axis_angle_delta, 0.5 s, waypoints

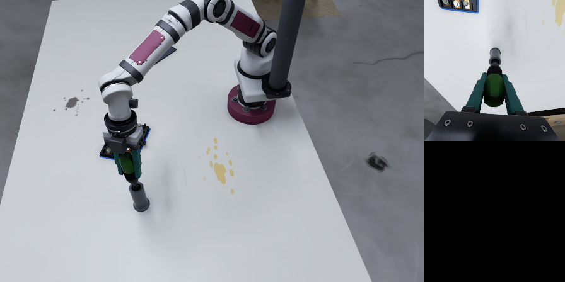R 403 339 940, 6 17 -98, -93 36 1, 33. Camera 275 837 1661, -10 -61 -78, -99 15 1

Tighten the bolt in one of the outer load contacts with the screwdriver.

position: 0.9 -3.8 7.8; rotation: 0.26 0.01 -0.97 10.0; gripper: 0.0
